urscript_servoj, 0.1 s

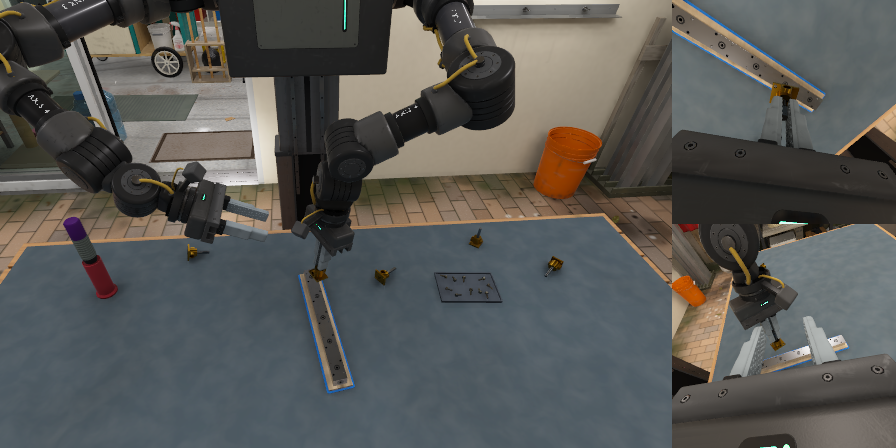R joints 80 47 -117 104 -3 24 -120, 480 -108 304, 0 91 -41, 100 0 0, 46. L joints 77 5 -112 94 -57 -14 -65, 431 2 153, -1 -17 -99, -88 -47 8, 7. Torso joints 900. Camera 1056 -33 777, -77 8 -64, 10 100 1
servoj([1.3891, 0.8190, -2.0389, 1.8207, -0.0563, 0.4159, -2.1014]) # right
rq_move(149) # right
servoj([1.3405, 0.0871, -1.9601, 1.6326, -1.0012, -0.2373, -1.1404]) # left
rq_move(239) # left
set_torso([0.900])

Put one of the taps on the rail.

servoj([1.3891, 0.8173, -2.0388, 1.8211, -0.0566, 0.4139, -2.1015]) # right
servoj([1.3216, -0.0323, -2.0513, 1.5329, -1.0291, -0.2310, -1.3109]) # left
rq_move(255) # left
